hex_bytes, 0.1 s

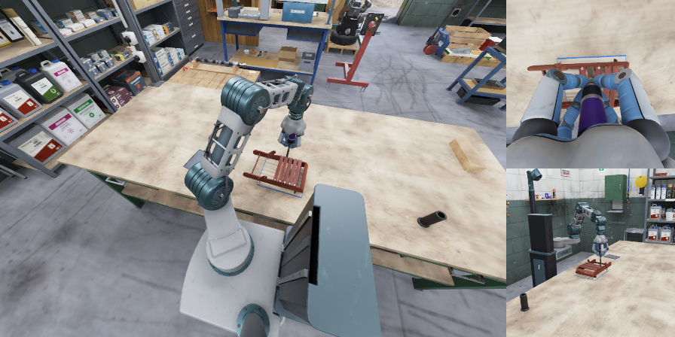R 180 596 589, 3 100 1, 41 0 -91, 20, tips 0 -19 155, 19 0 155, 0 20 155, -19 0 154. Base. Head -75 54. Camera 773, 0 81 59, 100 0 0

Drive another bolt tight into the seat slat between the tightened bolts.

8068007FA800800800F8680080080D80080080D80080080080080080D800800800800800
